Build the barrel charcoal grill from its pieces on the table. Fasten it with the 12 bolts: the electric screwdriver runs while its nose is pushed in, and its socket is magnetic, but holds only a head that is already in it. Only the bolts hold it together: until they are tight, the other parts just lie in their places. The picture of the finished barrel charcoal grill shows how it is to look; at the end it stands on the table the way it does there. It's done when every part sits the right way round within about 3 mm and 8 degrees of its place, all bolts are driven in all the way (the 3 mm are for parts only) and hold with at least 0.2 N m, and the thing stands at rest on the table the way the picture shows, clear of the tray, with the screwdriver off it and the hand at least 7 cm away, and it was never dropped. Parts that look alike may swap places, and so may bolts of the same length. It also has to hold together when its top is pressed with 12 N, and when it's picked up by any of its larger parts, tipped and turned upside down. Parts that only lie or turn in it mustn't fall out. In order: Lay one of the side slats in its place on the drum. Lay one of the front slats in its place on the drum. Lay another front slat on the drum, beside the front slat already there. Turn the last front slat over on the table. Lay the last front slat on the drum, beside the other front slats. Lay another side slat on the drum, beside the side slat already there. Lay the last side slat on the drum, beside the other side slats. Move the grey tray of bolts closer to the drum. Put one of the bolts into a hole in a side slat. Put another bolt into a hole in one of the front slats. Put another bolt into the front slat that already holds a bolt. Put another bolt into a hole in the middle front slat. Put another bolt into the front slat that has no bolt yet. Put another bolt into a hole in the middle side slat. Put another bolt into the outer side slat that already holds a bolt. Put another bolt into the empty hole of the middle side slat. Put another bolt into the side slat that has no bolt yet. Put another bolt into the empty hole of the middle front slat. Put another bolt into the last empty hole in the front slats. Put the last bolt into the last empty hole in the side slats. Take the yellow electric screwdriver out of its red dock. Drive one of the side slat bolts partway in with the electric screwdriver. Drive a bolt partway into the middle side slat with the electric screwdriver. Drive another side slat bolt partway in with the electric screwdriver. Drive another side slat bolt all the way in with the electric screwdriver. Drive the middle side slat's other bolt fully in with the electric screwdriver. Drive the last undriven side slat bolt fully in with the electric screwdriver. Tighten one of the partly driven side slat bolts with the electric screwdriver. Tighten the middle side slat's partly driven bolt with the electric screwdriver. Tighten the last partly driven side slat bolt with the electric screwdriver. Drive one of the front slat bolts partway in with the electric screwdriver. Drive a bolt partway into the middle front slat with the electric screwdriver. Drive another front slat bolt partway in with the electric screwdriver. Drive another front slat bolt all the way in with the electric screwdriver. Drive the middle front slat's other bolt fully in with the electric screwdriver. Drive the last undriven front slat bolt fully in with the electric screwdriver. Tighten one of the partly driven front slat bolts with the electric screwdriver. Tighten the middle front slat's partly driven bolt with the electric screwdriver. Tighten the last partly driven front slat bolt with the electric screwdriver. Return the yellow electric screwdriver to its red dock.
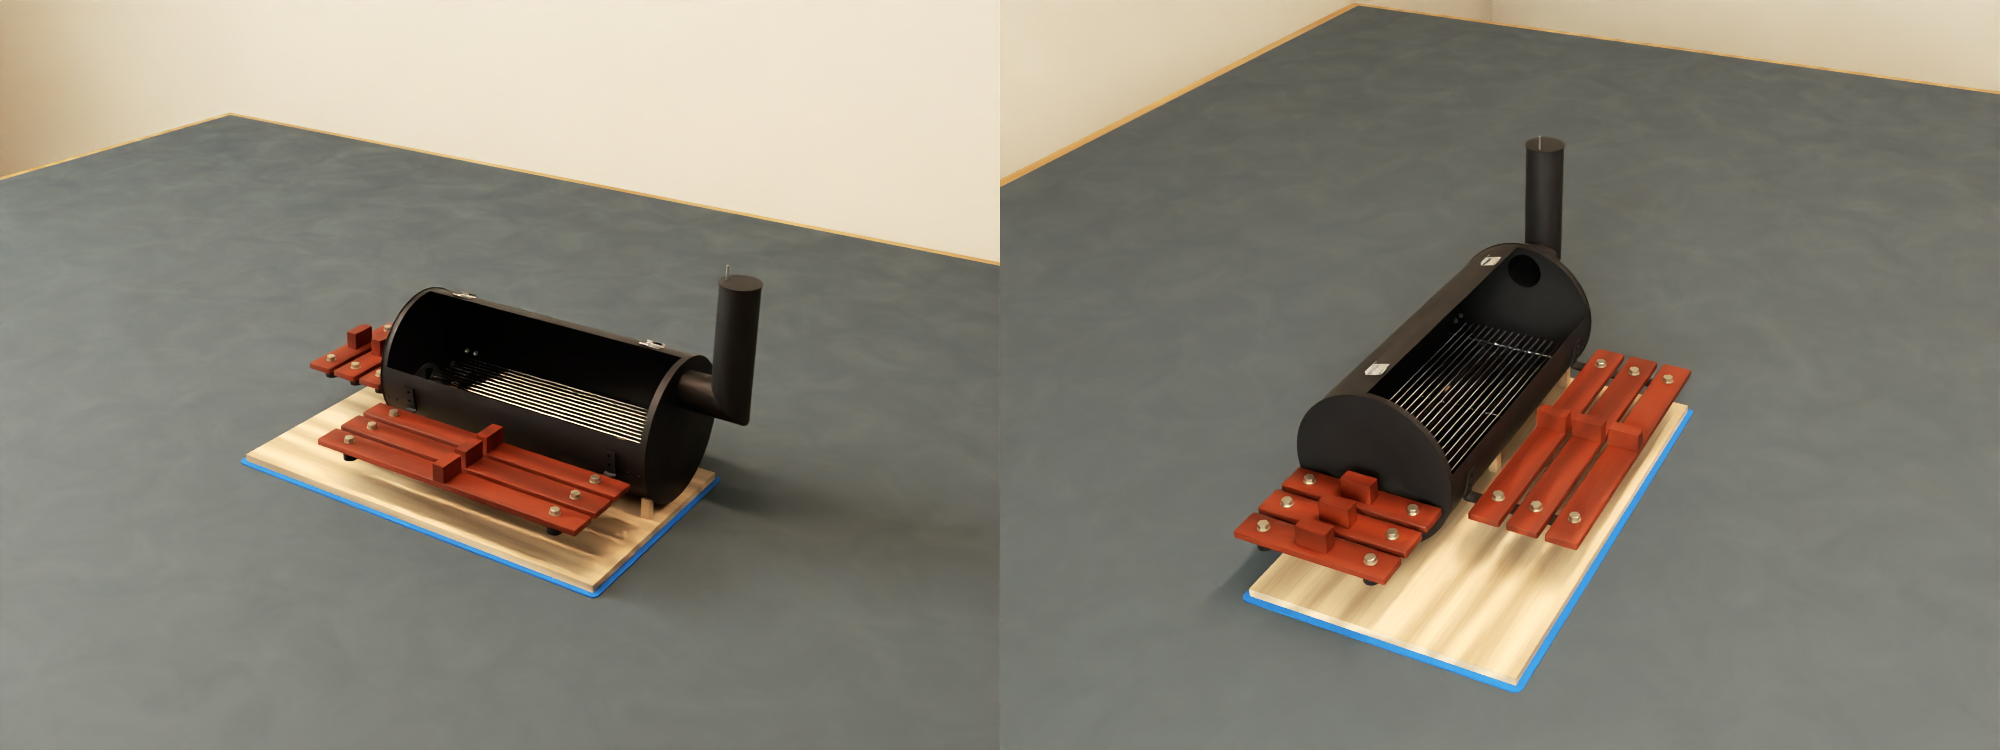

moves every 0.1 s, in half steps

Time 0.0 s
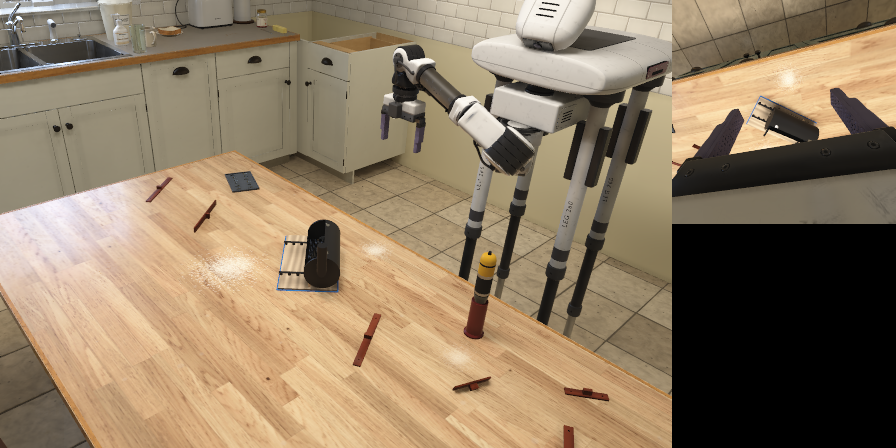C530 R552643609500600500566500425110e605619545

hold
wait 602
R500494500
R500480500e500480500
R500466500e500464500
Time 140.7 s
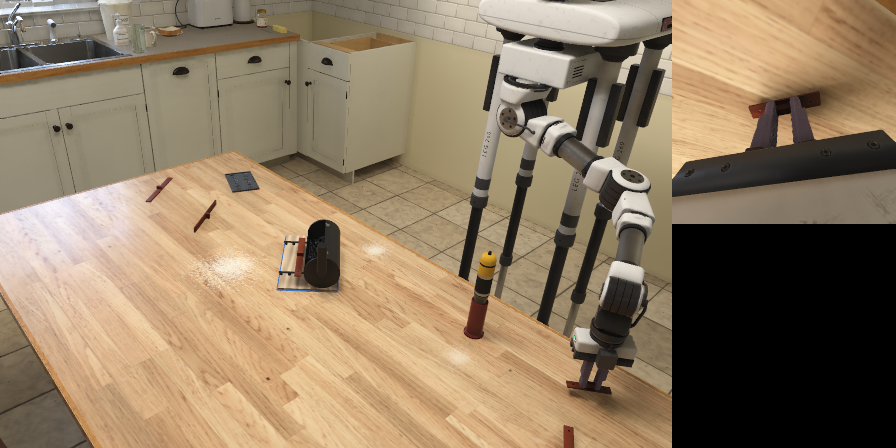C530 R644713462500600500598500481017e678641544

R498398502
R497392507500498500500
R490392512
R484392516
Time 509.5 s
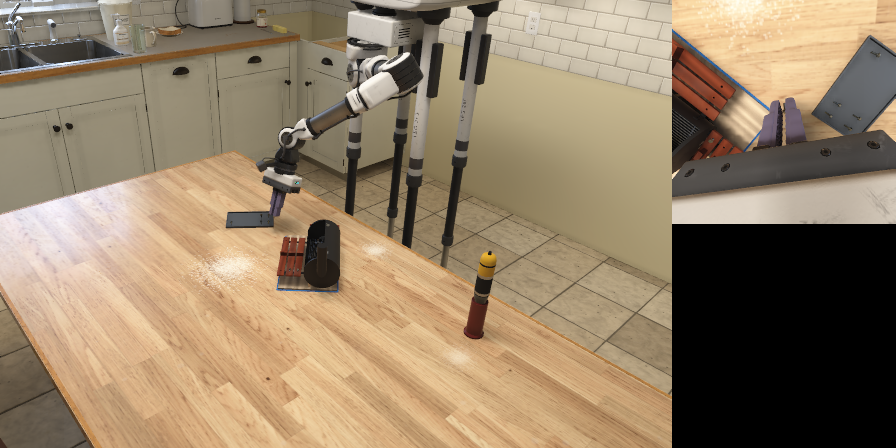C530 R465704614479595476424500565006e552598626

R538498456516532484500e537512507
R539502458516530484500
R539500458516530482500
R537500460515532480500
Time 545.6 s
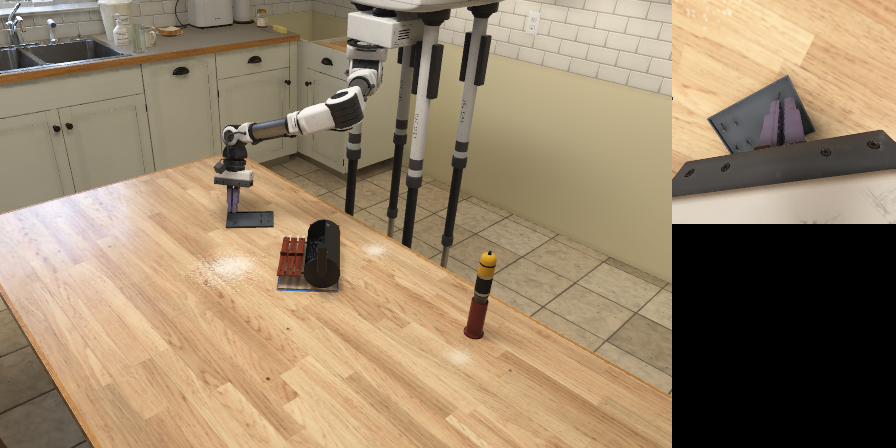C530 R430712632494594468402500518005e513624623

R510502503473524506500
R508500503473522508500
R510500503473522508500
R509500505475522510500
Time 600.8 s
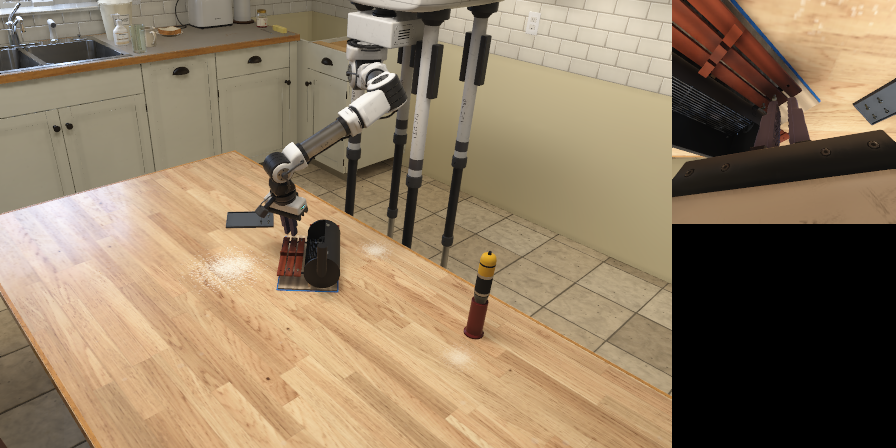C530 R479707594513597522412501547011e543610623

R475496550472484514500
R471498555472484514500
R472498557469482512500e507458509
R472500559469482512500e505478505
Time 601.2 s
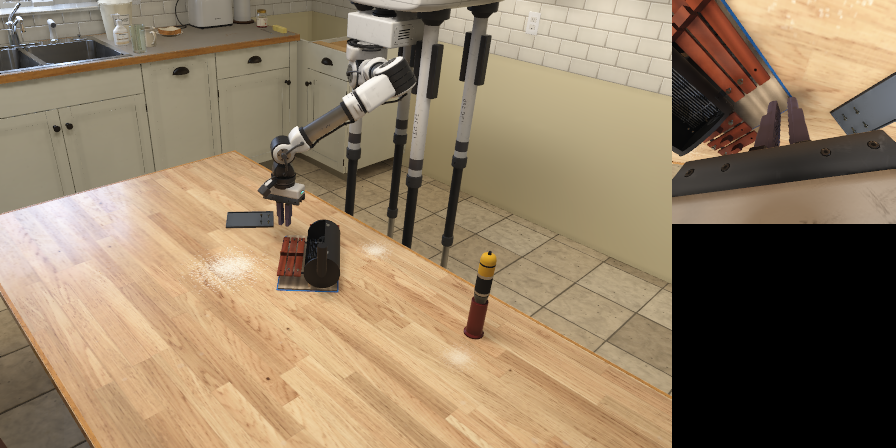C530 R472706607501600498406501535011e547600625

R470500559469482512500e494486503
R470502559469484510500e484502498
R470500559469484508500e477520491
R470502559469482506500
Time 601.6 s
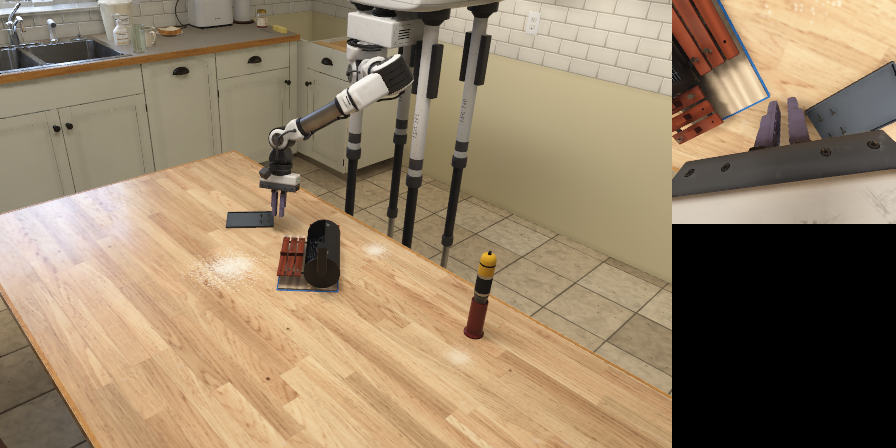C530 R466706619495597475403501523011e544600625

R470502559467482507500
R470504559467482507500
R470504559467482507500
R472504557466482505500
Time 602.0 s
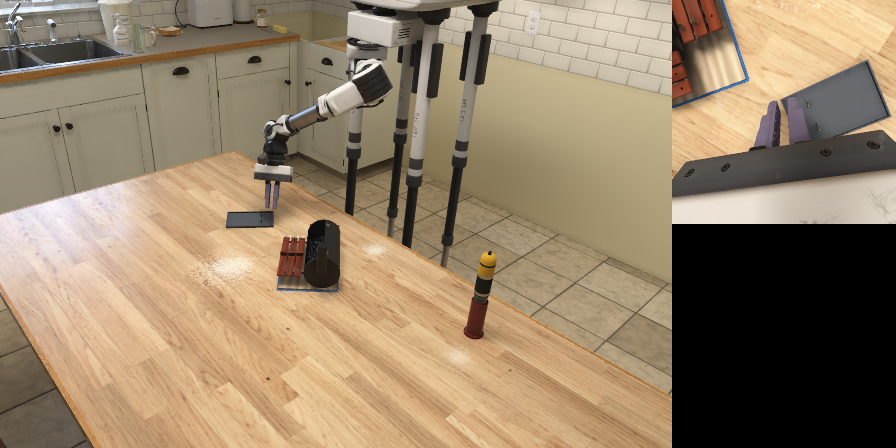C530 R459707632495587452401500510011e528606622

R474506556466482503500
R473510554466482501500
R475514550467484499500
R476518546467484499500e383556541
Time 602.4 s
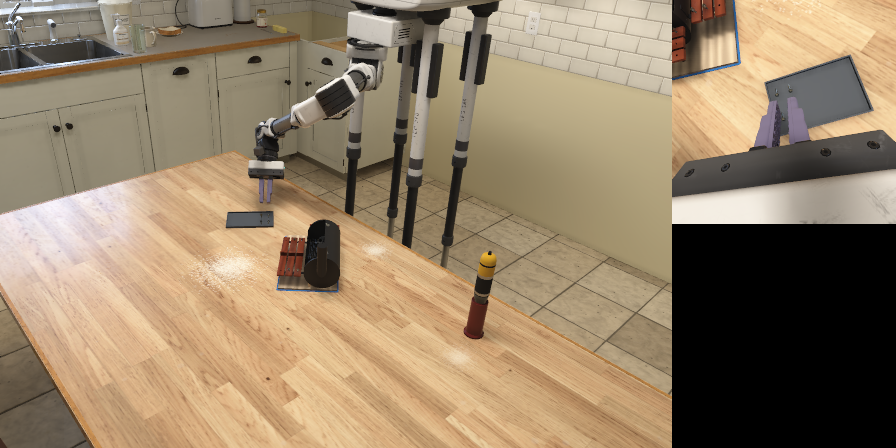C530 R454709643501573432400500498011e504618626

R481524539471486498500e393544545
R488528526482490499500
R493522511490494499500
R499512504
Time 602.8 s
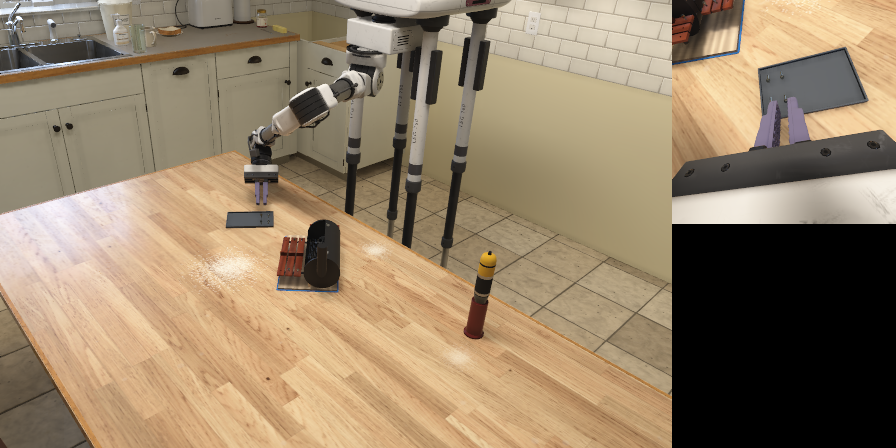C530 R451714649508562422401500490011e488626633

hold
R500502500
hold
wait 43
R500500498
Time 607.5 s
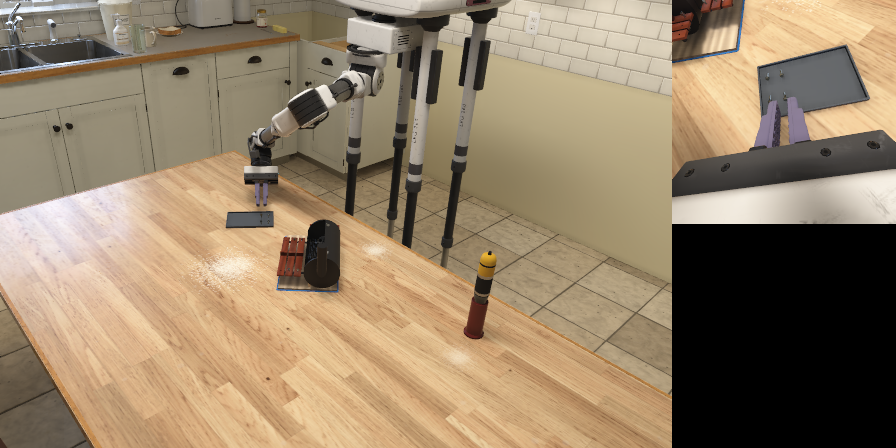C530 R451715649508562422401500490011e487627633

R501504490500498500500
R501508480500494500500
R502514473500492500500
R502518469500492500500
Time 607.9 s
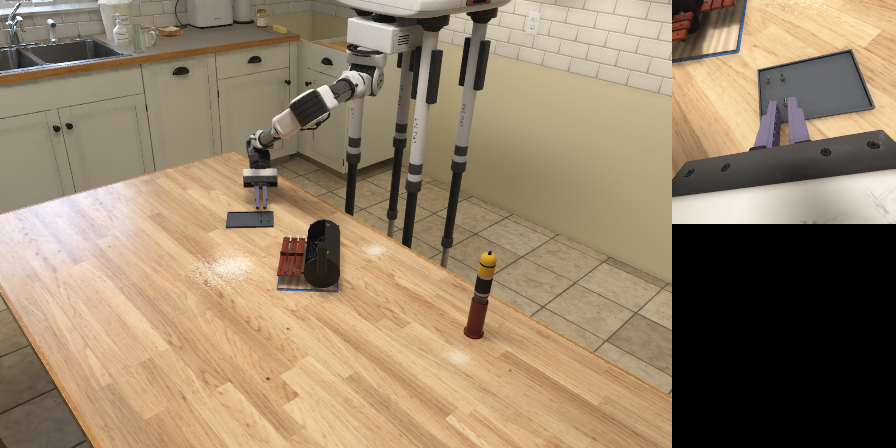C530 R451716645511562422401500486011e489628632

R501518480
R501514492
R500510498
hold
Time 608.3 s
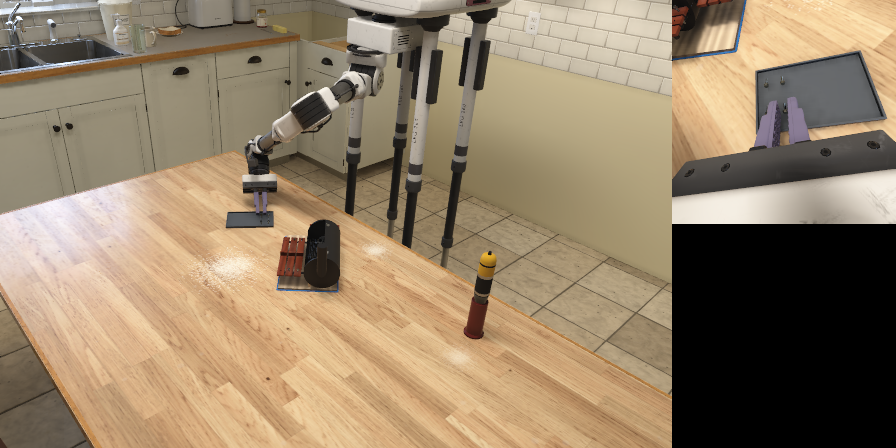C530 R451719643512562422401500484011e490629632

R500502500
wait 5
R500502500500500500497
hold
hold
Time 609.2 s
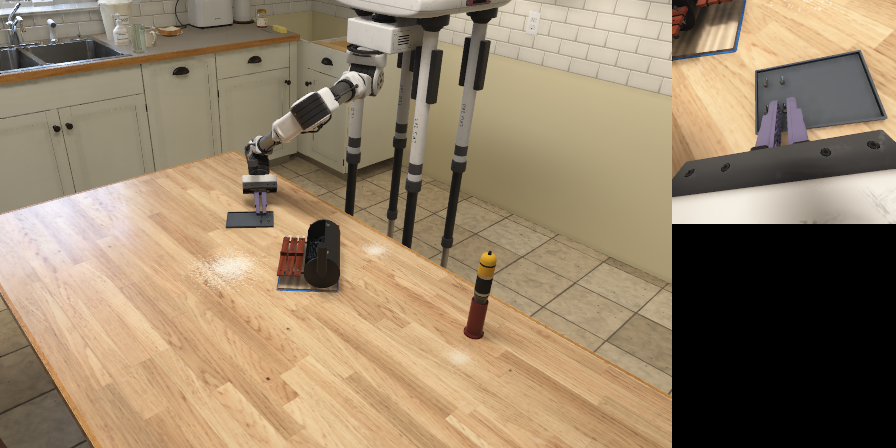C530 R451719643512561422401500485007e489629632

R500502500500500500497
hold
hold
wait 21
R500494500
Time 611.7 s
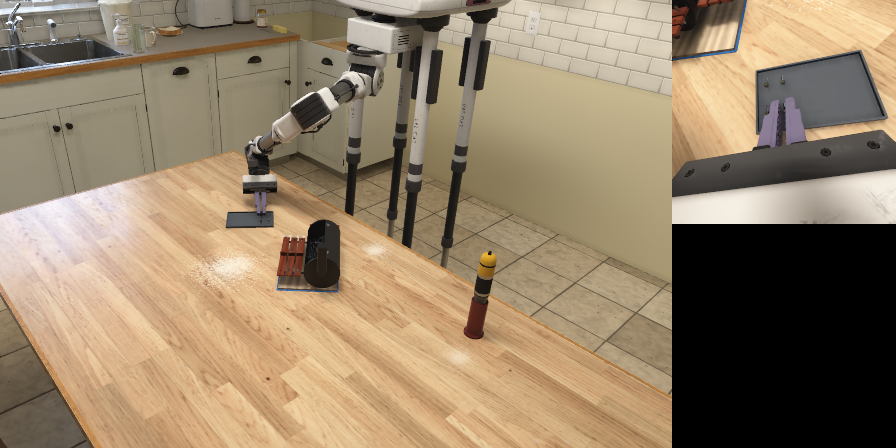C530 R451719643512561422401500484006e489629632

R500482500502500500500
R505460489508504501500
R511440478514510502500
R517442463523514503500
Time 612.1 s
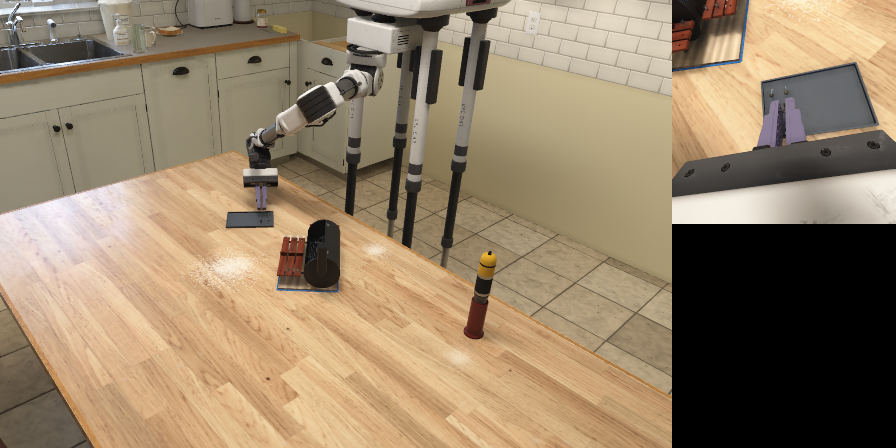C530 R452712641509565425401500488006e496621629

R520460457529518502500
R523478448531520502500
R525486446532522499500
R524490444532522497500
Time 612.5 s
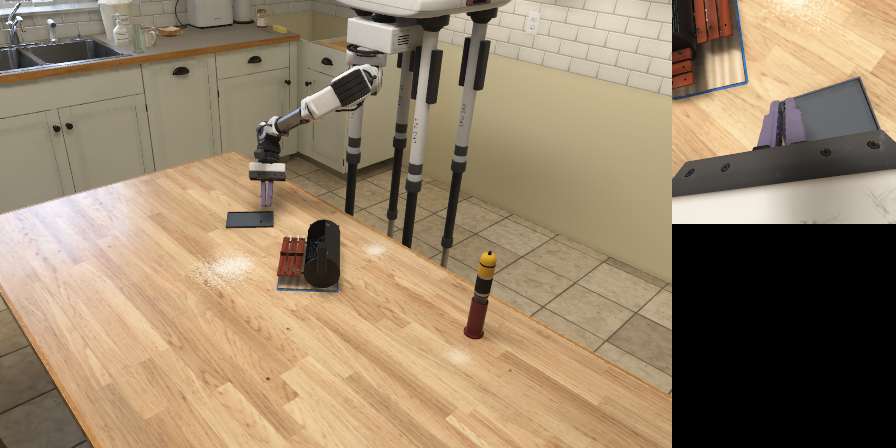C530 R457706630499580441400500502006e520607624

R524492442532520497500
R526496442532520497500e604482503
R526496444532520496500e598502504
R526498444531520494500
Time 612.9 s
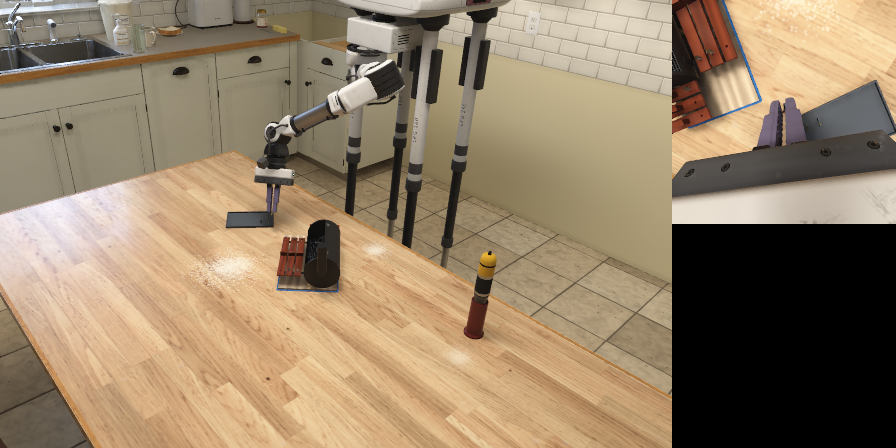C530 R463704618494592462401501517006e542603625

R526498442529522494500
R526498442529522492500
R524498444531522492500
R522500444531522490500
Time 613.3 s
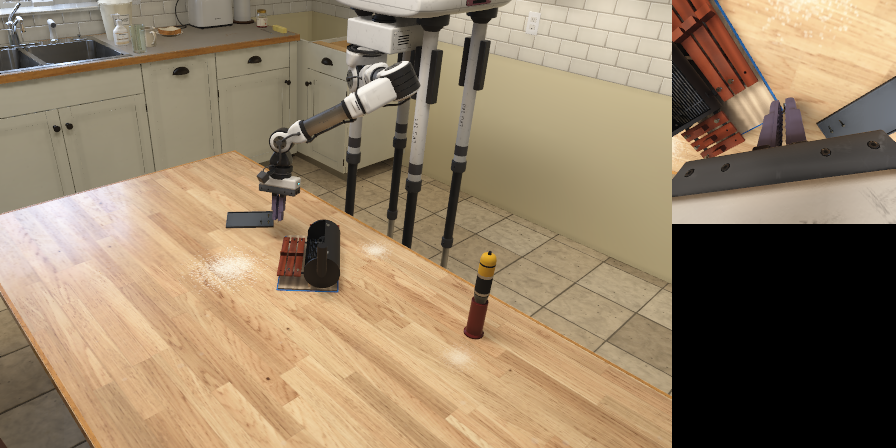C530 R468704606495599484405500532006e551604626

R522502444529522488500
R523504448526520486500
R522506453526520486500
R515506464521516489500
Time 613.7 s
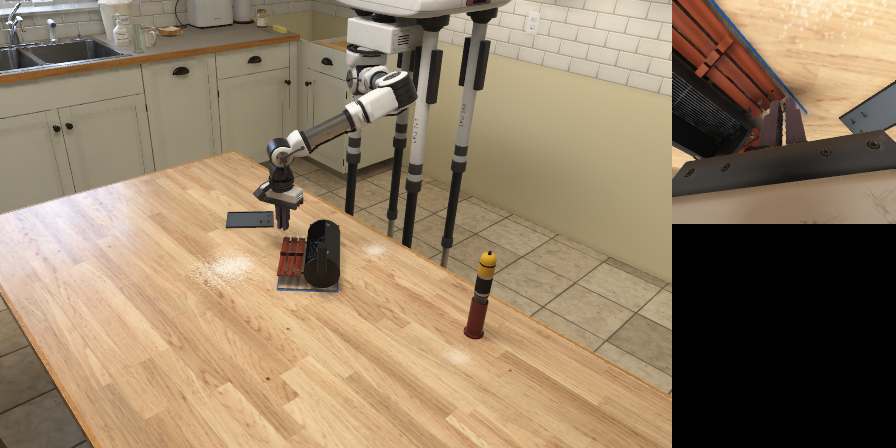C530 R473704596502600503410501544006e548611624

R511508476515512492500
R507506489
R503502495502504498500
R500500500
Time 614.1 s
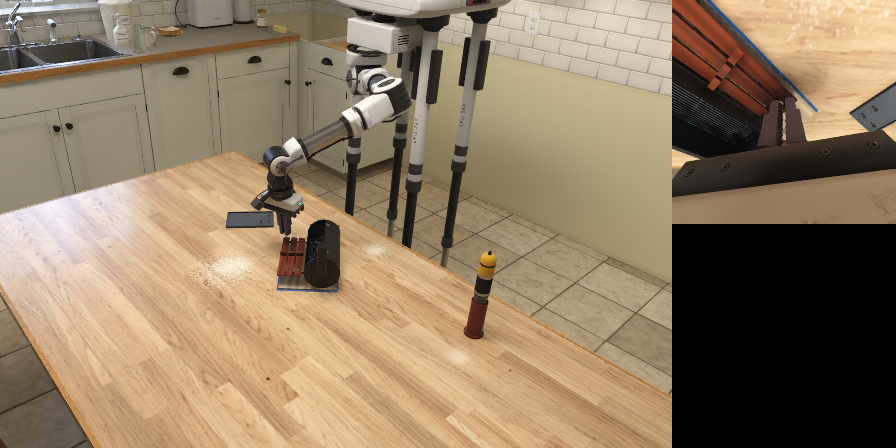C530 R475705592507599512414500551006e545614623

hold
hold
hold
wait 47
R500502500
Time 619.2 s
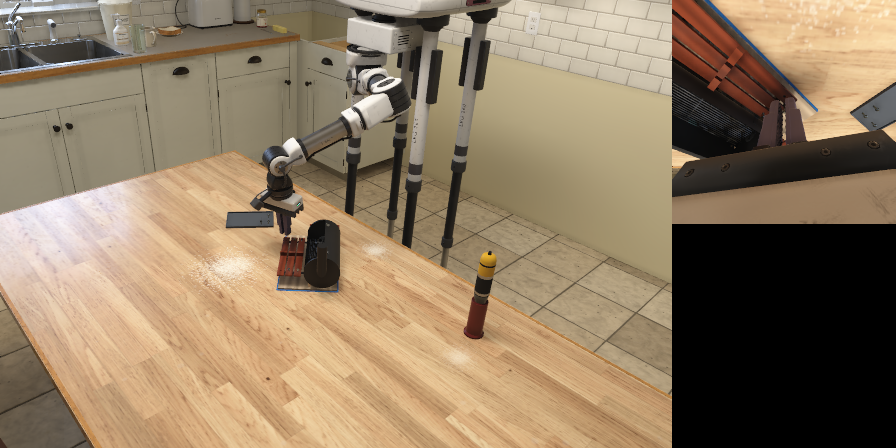C530 R475705592508599512414501551006e545614623

R500508500
R500514500
R500516500
R500516500
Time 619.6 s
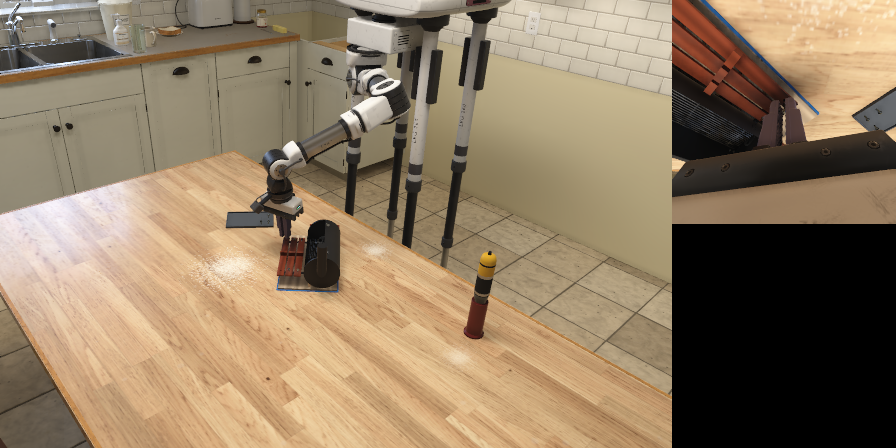C530 R475708592508599512414501551006e545616623

R500512500
R500508500
hold
R500502500
hold
R500502502
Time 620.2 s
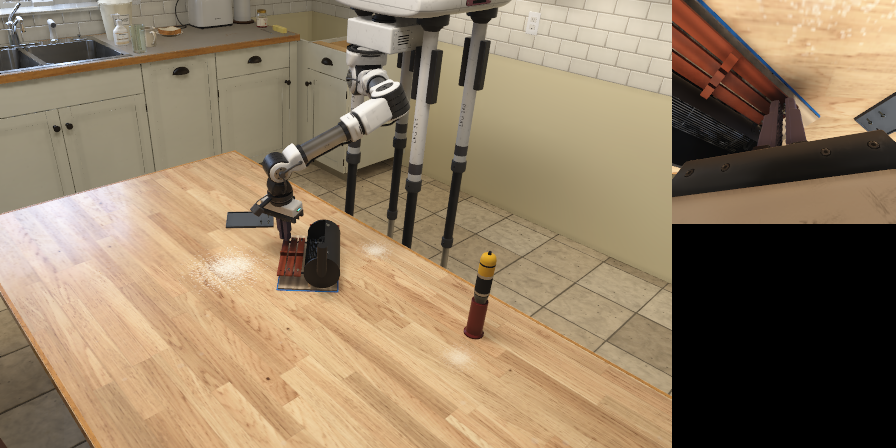C530 R475710592508599512414501551006e544617623

hold
R500502502504500499500
R500502500511500494500
R500502498519500489500
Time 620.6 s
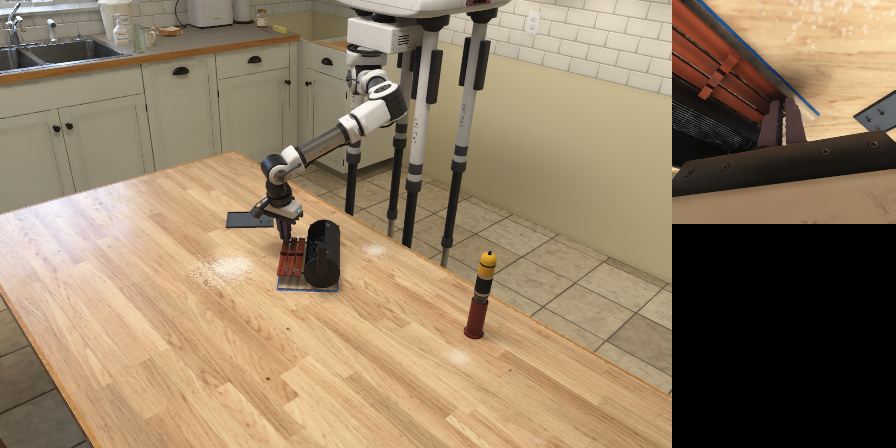C530 R475710592509598515414500551006e543618622

R497502496522500485500
R499502496520500485500
R500500498513500492500
R500500500
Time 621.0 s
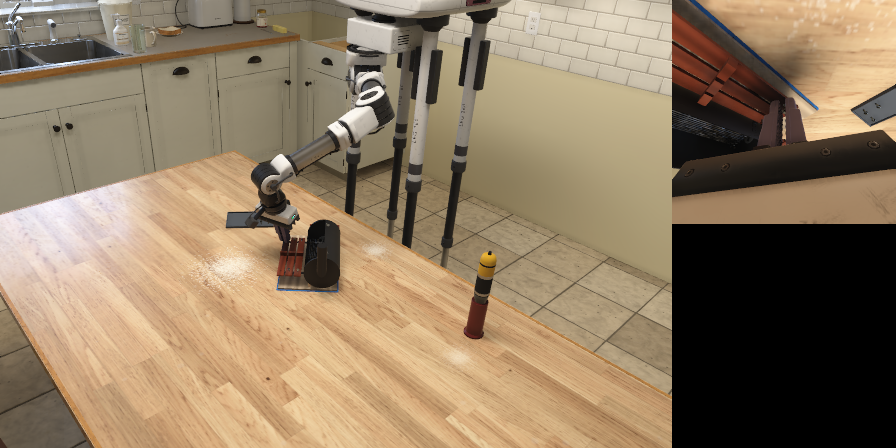C530 R475711591518594529414500551006e534623621

hold
hold
hold
R500500500500500500505
hold
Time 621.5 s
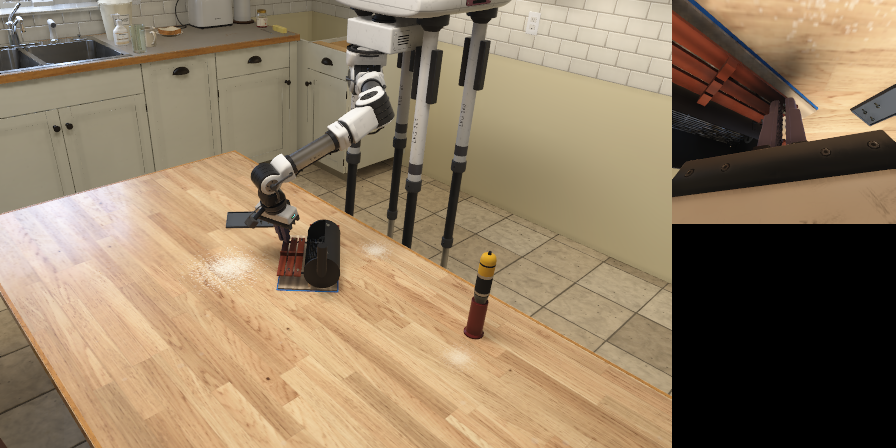C530 R474711591518594529414500551006e534623621

hold
hold
hold
hold
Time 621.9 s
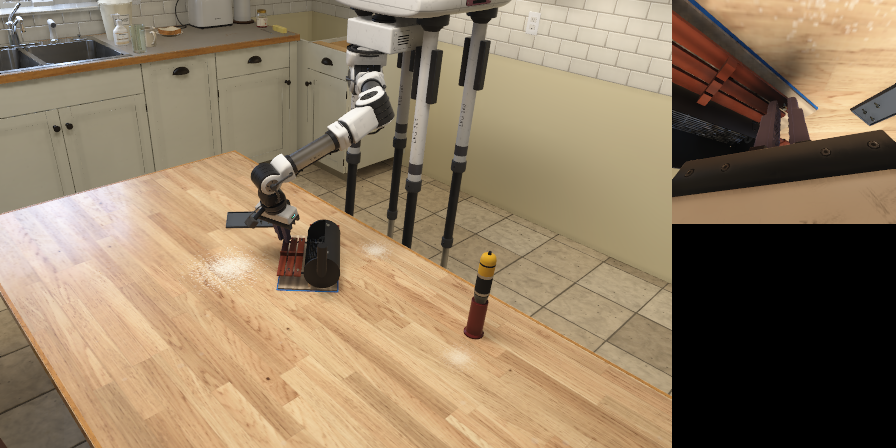C530 R474711592518594529414500551011e534623621

hold
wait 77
R500496500
R500486500
R499480504494498503500
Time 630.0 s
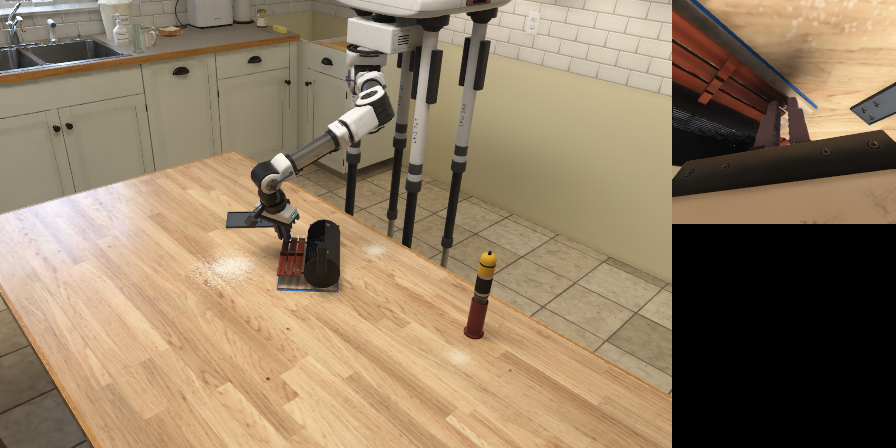C530 R474709592518594529414500551011e534622621

R490480518485492508500
R484486533476486514500
R481490539472482514500
R482494543472482514500
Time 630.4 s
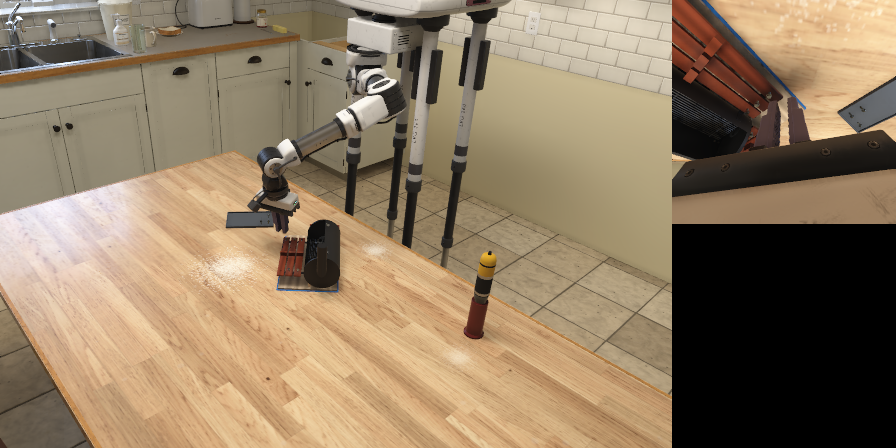C530 R472706596510598517411501545011e543614623

R480498543470484514500
R480500545469484512500
R478500546469482512500
R478500547469482512500
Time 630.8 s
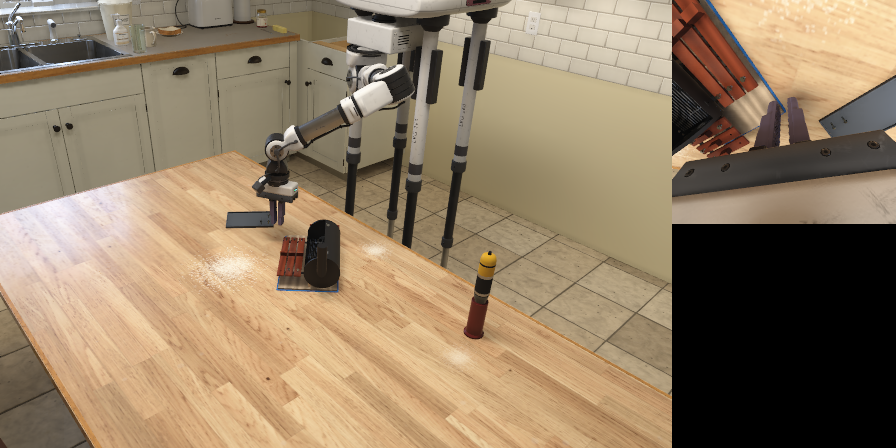C530 R467706607499600492405501532011e546605625

R478500547469484510500e484476504
R478500547469484508500e485506496
R478502547469482508500e475522491
R476502546469482506500
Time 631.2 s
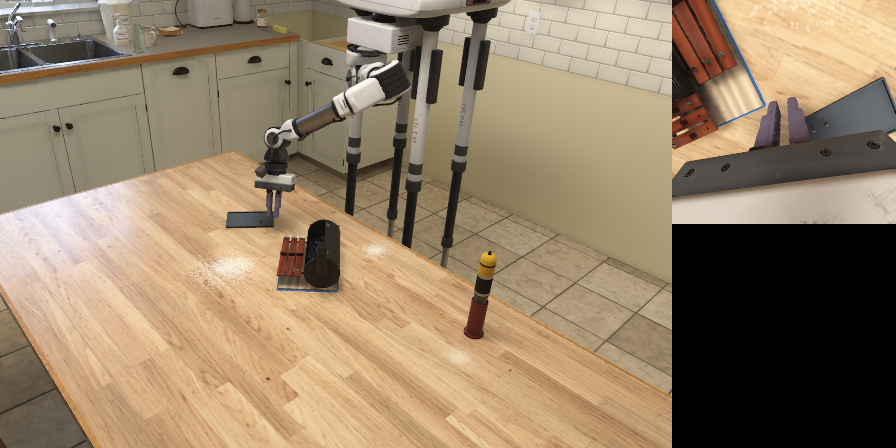C530 R463706617494595469402500520011e543604625

R476504546466482505500
R476504546466482505500
R478506546466482505500
R480506543466482503500
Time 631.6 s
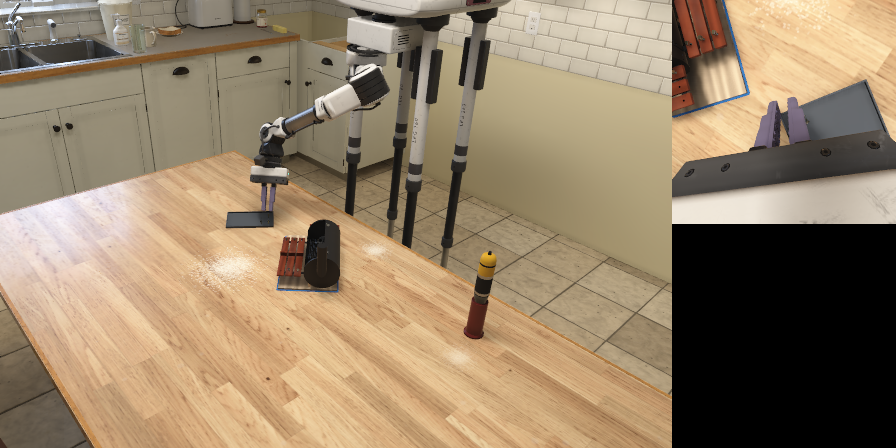C530 R457707626496584446400500507011e527608623

R480508543466484501500
R480512543468484501500
R479518539467484499500
R484524533471486498500
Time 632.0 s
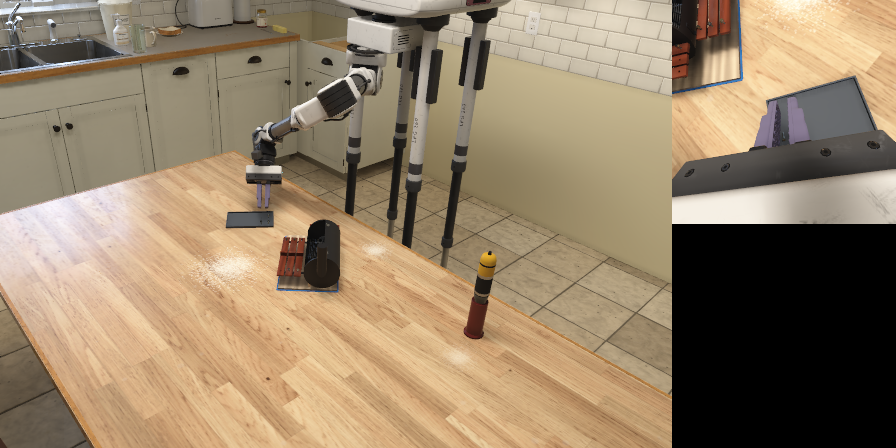C530 R453709635504569428400500495011e505619626

R489530524480490499500
R496526513490494499500
R501514504
R500504500
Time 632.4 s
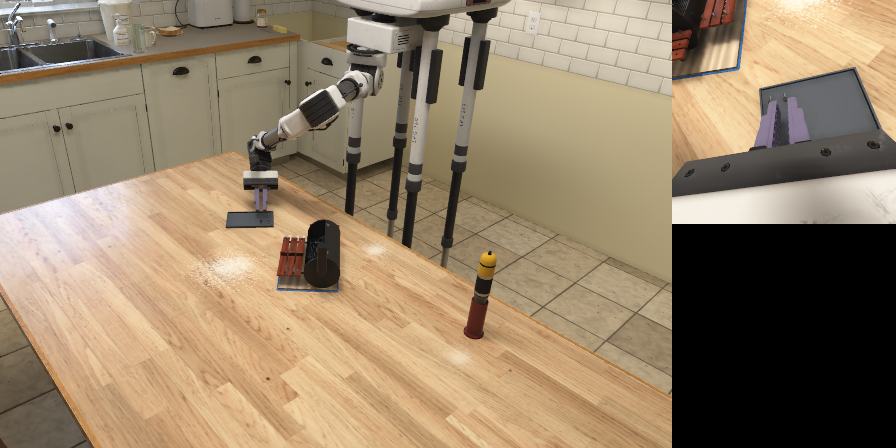C530 R452714639508561422401500490011e496626629

hold
hold
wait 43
R501504492500498500500
R501510482500494500500
